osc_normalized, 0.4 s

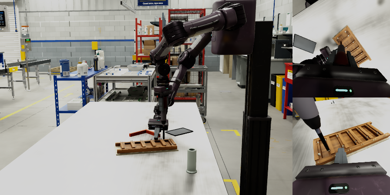R 437 74 800, 8 85 -51, 100 -9 1, 0. L 395 93 969, -3 2 -100, 50 87 0, 34. Base. Camera 343 1708 1336, 9 -98 -19, -100 -9 -1

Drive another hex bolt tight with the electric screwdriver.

[0.000, 0.000, 0.000, 0.000, 0.000, 0.000, 1.00, -0.004, -0.002, -0.063, 0.000, 0.000, 0.000, 1.00, 0.000, 0.000, 0.000]
